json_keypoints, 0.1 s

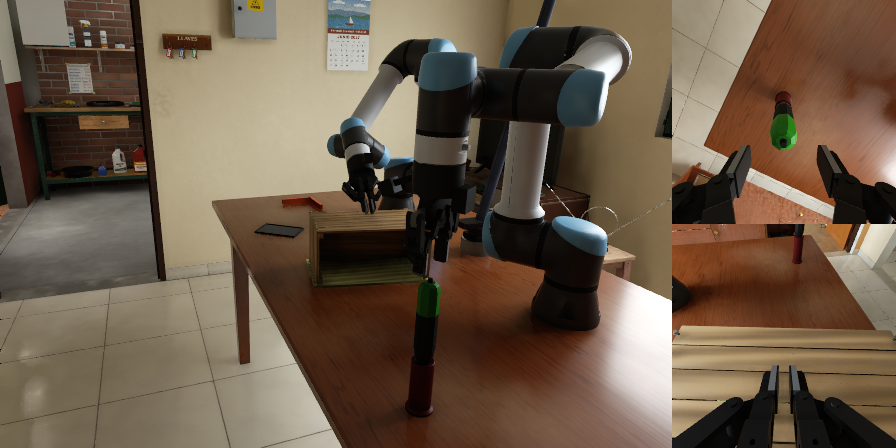R 403 27 197, 13 75 -65, 98 -17 0, 10. L 564 586 281, 0 0 -100, -86 -51 0, 64. Camera 963 1176 561, -36 -88 -31, -93 37 2
{"right": {"points": [387.3, -63.8, 274.3, 388.5, 29.1, 196.9, 418.1, 23.9, 196.8]}, "left": {"points": [564.1, 586.6, 401.4, 527.7, 564.7, 281.6, 599.7, 607.9, 281.3]}}

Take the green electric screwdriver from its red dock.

{"left": {"points": [562.6, 587.2, 385.4, 529.6, 561.6, 265.3, 597.6, 611.0, 265.5]}}
